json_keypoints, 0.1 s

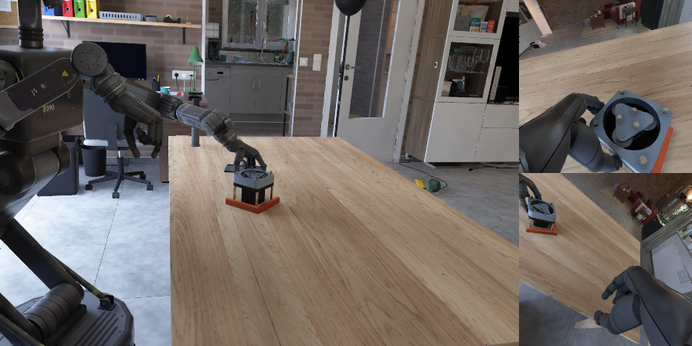R 490 -284 274, 0 0 -100, 94 34 0, 11, tips 15 29 125, 15 66 125, 6 43 74, -10 40 66, -22 39 60. L 643 202 78, 22 -36 -90, -85 -53 1, 72, tips 13 -2 124, 24 -90 125, 6 -88 126, -10 -41 65, -21 -39 58. Base. Camera 894 -1147 536, -15 94 -31, 98 18 5
{"right": {"points": [489.6, -284.7, 394.2, 475.2, -289.4, 274.1, 504.4, -279.0, 274.2], "thumb": [15.2, 28.6, 124.7], "index": [15.3, 65.7, 125.5], "middle": [6.4, 43.4, 74.4], "ring": [-10.4, 40.4, 66.2], "little": [-21.6, 39.1, 59.6]}, "left": {"points": [616.2, 246.0, 186.7, 604.2, 178.0, 78.4, 681.6, 226.9, 77.8], "thumb": [13.4, -2.4, 124.0], "index": [23.6, -90.4, 125.4], "middle": [6.1, -87.6, 125.5], "ring": [-10.3, -40.7, 65.0], "little": [-20.9, -39.5, 58.2]}, "base": [0.0, 0.0, 0.000]}

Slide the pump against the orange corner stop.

{"right": {"points": [489.8, -284.7, 394.0, 475.3, -289.6, 274.0, 504.6, -279.0, 274.1], "index": [15.3, 65.5, 125.4], "middle": [6.4, 43.4, 74.5], "ring": [-10.5, 40.2, 65.9], "little": [-21.0, 38.9, 59.4]}, "left": {"points": [616.4, 245.5, 186.8, 610.7, 181.4, 78.5, 675.7, 222.4, 78.0], "thumb": [14.8, -5.3, 124.7], "index": [23.6, -85.9, 125.8], "middle": [6.1, -87.4, 125.5], "ring": [-10.4, -40.8, 65.0], "little": [-21.4, -39.6, 57.4]}}
